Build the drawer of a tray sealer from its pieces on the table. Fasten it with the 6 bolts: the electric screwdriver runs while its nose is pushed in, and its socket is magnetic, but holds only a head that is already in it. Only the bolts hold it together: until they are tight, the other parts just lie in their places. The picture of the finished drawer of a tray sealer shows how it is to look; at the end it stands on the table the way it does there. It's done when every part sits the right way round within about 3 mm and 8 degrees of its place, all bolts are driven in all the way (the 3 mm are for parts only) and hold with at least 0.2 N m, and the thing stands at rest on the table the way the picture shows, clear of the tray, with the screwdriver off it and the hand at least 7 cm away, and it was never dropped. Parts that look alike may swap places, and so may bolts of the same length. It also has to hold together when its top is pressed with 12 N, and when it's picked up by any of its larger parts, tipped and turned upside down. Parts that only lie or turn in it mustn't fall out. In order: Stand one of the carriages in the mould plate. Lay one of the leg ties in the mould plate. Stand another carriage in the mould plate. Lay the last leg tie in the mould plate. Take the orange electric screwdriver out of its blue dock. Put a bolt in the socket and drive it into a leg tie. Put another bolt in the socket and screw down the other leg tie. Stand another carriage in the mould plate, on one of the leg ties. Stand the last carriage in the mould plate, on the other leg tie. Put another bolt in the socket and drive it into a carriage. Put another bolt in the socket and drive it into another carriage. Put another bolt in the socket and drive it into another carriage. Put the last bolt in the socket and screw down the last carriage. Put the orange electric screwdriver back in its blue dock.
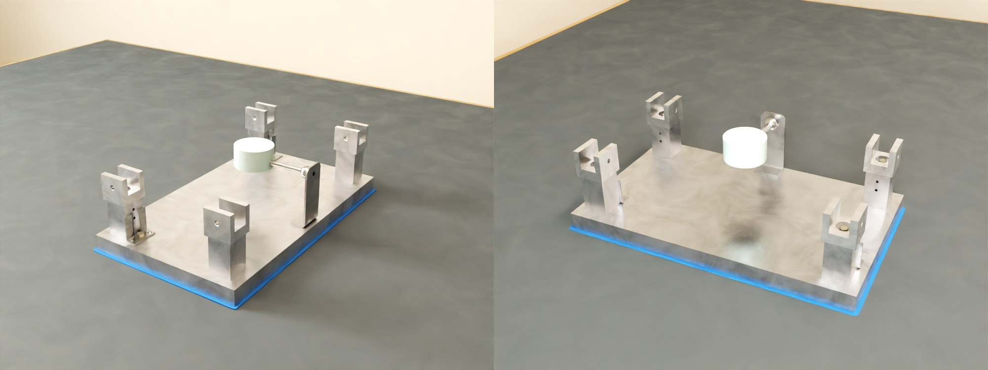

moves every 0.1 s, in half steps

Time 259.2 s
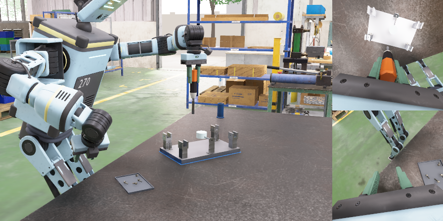C513 R429613544465571561587500549045e381542527 L529567663500600499414500449030e500530734

B492477501
B493479500
B493481500
B494483500
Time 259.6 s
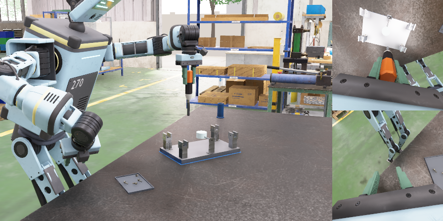C513 R424613537465571561587500549045e376542519 L524567656500600499414500449030e494530726

B495486500
B496488500
B497491500
B498493500
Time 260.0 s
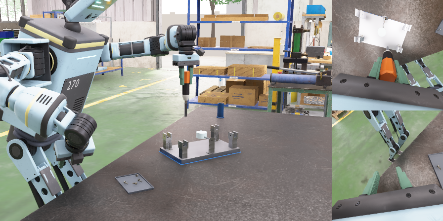C513 R421613532465571561587500549045e372542514 L521567651500600499414500449030e491530721

B499496500
hold
hold
hold
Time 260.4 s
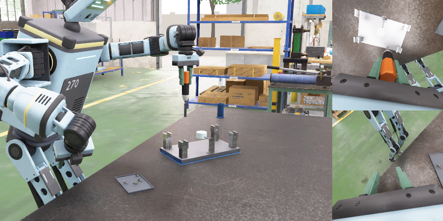C513 R420613532465571561587500549045e372542513 L521567651500600499414500449030e490530720

hold
hold
hold
hold
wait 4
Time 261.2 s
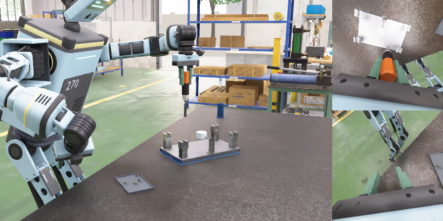C513 R420613532465571561587500549045e372542513 L521567651500600499414500449030e490530720

hold
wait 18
R500500500500500500468
R510504506497496495500
R526512517492490486500
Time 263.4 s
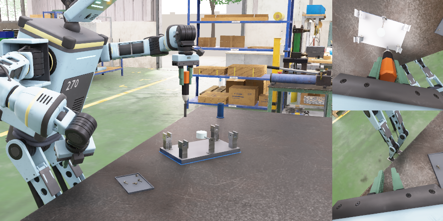C513 R422614533466573559586499551014e372542513 L521567651500600499414500449030e490530720

R547520528486484476500
R563528537482476469500
R573532543477472465500
R578532547474470464500
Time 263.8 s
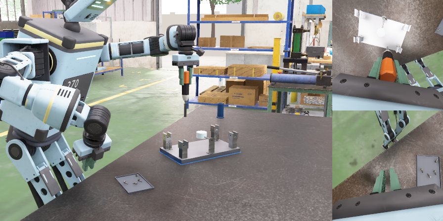C513 R436621541475587542573488567013e378542513 L521567651500600499414500449030e490530720

R576530548474468467500
R575530546474466467500e563498510
R577530545473464469500
R578526543471464473500
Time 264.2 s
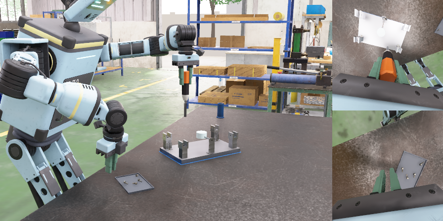C513 R454627552489598518549490587013e392542515 L521567651500600499414500449030e490530720

R571532539471468478500
R560542532475474480500
R538546522483482487500
R517542509492490493500
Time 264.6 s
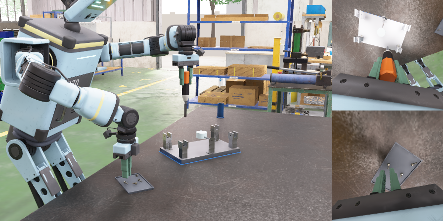C513 R465636558500600501532499595013e407545521 L521567651500600499414500449030e490530720

R503528501
R498512501
R500502500
hold
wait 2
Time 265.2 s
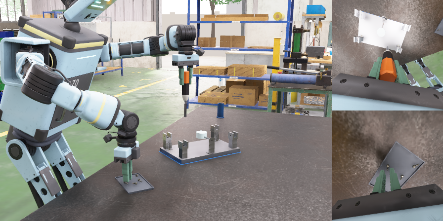C513 R465639558500600500532500595013e408546521 L521567651500600499414500449030e490530720

hold
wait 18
R500504500
R501510502
R503514501
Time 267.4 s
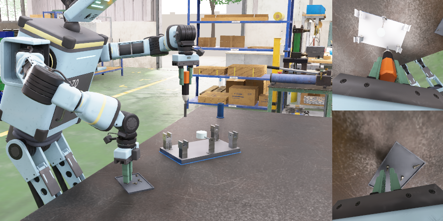C513 R465640558500600500532500595013e409547522 L521567651500600499414500449030e490530720

R502512499
R500508500
R500506500
R500504500
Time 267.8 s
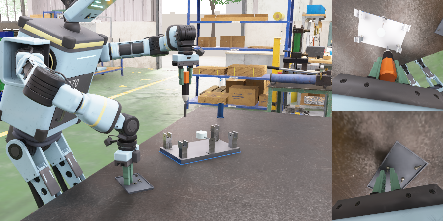C513 R465642558500600500532500595013e409548522 L521567651500600499414500449030e490530720

R501504502
R501504502
hold
R500502500500502500487
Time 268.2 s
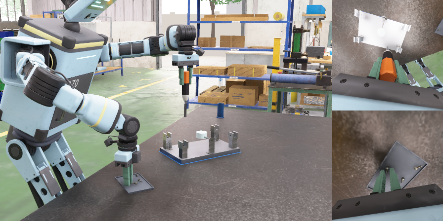C513 R466642558500600500532500595013e410548522 L521567651500600499414500449030e490530720

hold
hold
hold
hold
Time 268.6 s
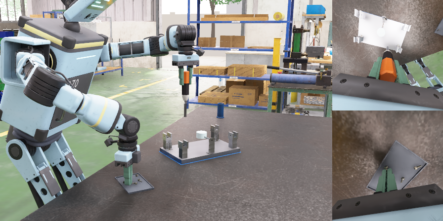C513 R466642558500600500532500595002e410548522 L521567651500600499414500449030e490530720

hold
hold
hold
hold
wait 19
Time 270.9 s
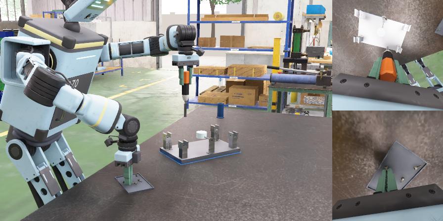C513 R466642558500600500532500595003e410548522 L521567651500600499414500449030e490530720

R501488502501502502500e503488501
R506466506504506502500
R521452520514520501500
R533458541528538505500
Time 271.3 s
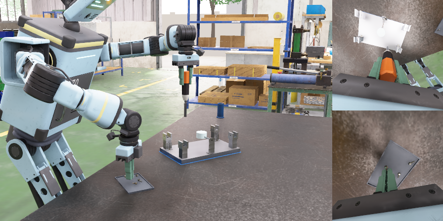C513 R468636561499600505539496592003e410546522 L521567651500600499414500449030e490529720

R544466556538550510500
R549472560541554515500
R550474559541554518500 L490502487496500500500
R550472559540552521500 L475506468486500499500
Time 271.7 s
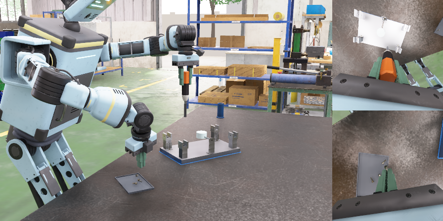C513 R478630573497594535573478565003e415549525 L520568650500600498414499449030e490530720

R550472559540550525500 L457512446476500498500
R551472556540548530500e537522527 L442516427468500497500
R550472554540544532500 L432518415464500498500
R549472553537542536500 L429516409462500499500
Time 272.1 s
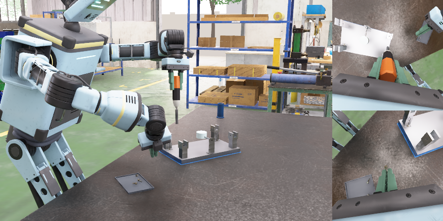C513 R489623586495578563595484527003e422554531 L508571635503597476414490450030e490537721

R542478545532534532500 L432518410465500499500
R531486533523522524500 L439524415467500498500
R517492520513512515500 L456528433476500498500
L477532456488500500500
